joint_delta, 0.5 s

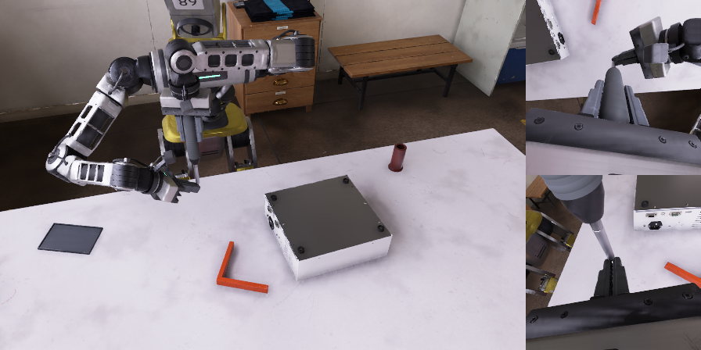R joints 41 43 -37 107 -71 86 -60, 365 -92 908, -28 76 -58, 94 34 0, 2. L joints 118 -1 -86 81 -63 98 66, 360 -81 1072, 0 1 -100, -31 -95 -1, 30. Torso joints 341. Base. Camera 1271 -139 1710, -74 19 -65, 25 97 0

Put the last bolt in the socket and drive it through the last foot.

R499501500500500499500499 L478502529504475519283470
